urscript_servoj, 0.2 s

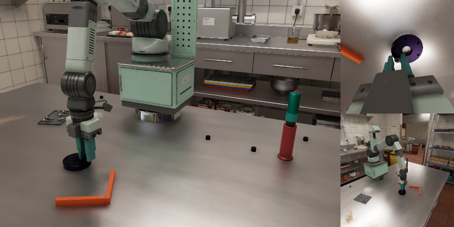R joints -1 57 3 105 -8 19 17, 462 -1 32, -1 0 -100, -12 -99 0, 22. Camera 1084 568 480, -84 -40 -36, -42 91 0
servoj([-0.0205, 0.9882, 0.0542, 1.8317, -0.1403, 0.3268, 0.2962])
rq_move(195)

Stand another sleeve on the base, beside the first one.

servoj([-0.0204, 0.9893, 0.0543, 1.8315, -0.1402, 0.3260, 0.2962])
rq_move(173)
